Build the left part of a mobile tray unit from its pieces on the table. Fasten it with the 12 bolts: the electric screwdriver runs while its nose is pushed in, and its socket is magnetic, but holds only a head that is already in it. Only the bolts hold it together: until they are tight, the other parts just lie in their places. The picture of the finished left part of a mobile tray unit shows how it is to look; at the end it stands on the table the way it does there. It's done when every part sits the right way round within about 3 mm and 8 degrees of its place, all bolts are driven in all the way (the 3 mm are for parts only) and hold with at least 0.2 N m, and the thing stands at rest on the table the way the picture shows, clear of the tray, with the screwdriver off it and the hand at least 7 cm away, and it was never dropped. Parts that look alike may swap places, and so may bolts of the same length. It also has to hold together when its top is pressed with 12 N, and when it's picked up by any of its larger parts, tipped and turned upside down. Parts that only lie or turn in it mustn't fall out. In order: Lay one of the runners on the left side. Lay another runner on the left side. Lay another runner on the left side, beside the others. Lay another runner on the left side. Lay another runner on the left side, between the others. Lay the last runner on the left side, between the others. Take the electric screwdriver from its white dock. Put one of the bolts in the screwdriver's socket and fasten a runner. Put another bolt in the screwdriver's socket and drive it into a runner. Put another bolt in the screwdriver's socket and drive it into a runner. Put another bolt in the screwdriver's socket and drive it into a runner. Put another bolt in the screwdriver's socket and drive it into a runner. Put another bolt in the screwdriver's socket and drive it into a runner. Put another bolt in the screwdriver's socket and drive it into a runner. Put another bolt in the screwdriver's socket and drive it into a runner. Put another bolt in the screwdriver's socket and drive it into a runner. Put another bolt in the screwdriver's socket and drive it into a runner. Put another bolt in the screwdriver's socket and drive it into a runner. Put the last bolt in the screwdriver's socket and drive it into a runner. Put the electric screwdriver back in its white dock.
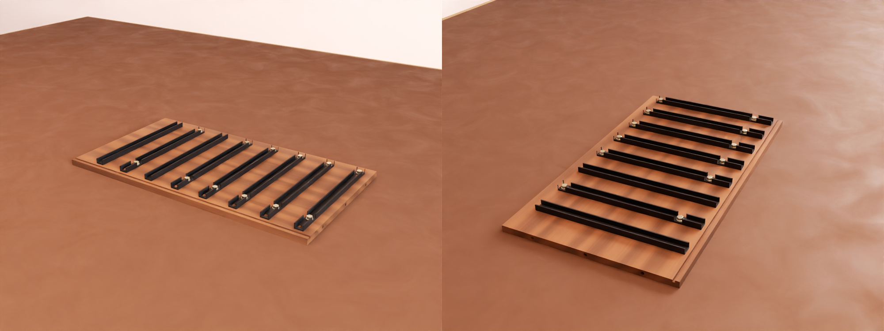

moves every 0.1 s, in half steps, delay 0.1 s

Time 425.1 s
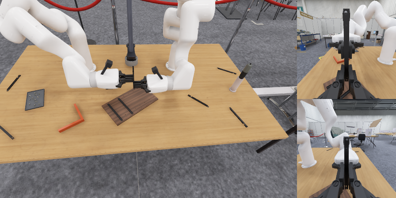C550 R487631391599499510510501401009e360572439 L493642392401500490490500599013e554557462

hold
hold
hold
L502500500
L508498501
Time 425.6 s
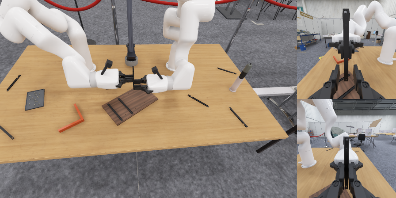C550 R487631391599499510510500401009e360572439 L493642392401500490490500599032e554557462

R498500500 L518498500
R494500501 L528500500
R490500501501500504500 L539500505502500498500
R488504503503500508500 L556498509507500495500
